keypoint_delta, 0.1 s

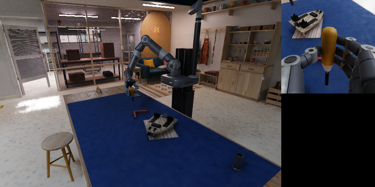R -94 485 1444, 17 49 -85, -99 11 -13, 28, tips 0 -26 175, 30 25 177, 0 25 178, -30 25 178. Base. Camera 690, -1 33 94, 100 2 0

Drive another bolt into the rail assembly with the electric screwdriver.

R513499457491493495520490497t500524490i500489497m500486495r500489497 B500500500
